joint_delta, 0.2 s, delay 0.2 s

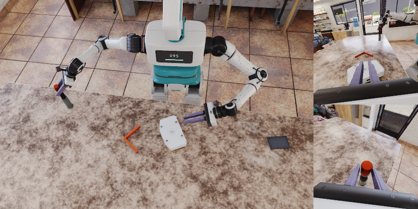R joints 131 130 -114 115 -146 80 51, 265 -740 948, 29 -66 -69, -92 -40 0, 42. L joints 16 57 -30 115 -63 49 -66, 402 85 924, 15 -94 -32, -99 -16 2, 18. Torso joints 342. Base. Camera 1091 85 2176, -53 -12 -84, -11 99 -7

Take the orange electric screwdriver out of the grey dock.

R498497507502504506499483 L515497492498489500516503 B500500500
